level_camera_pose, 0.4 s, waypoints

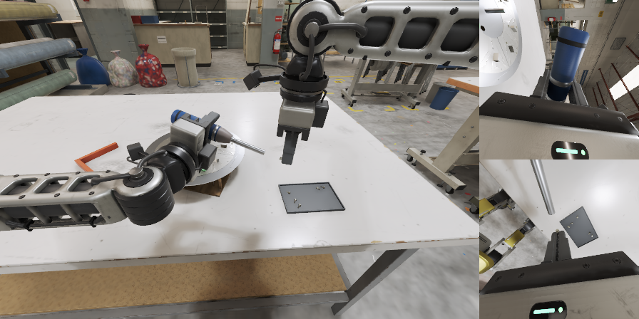R 95 225 297, 0 100 0, 30 0 95, 2. L -60 195 368, 30 1 95, 24 -97 -7, 34. Base. Head -4 38. Camera 394, 0 62 79, 100 0 0
R524556324500600500530500595002 L485549342530501595524403493034 B500500500 E500500

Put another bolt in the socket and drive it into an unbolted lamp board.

R524557324500600500530500595000 L490550340531501595524403493000
